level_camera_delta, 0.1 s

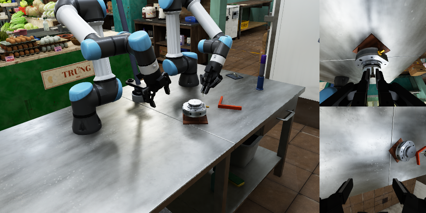R -16 441 1001, 24 94 25, 67 -34 66, 85. L 224 525 1287, -43 80 -42, 67 -3 -74, 13. Camera 673, -2 43 90, 100 4 0

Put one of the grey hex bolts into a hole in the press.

R500500500 L497506496499500500487
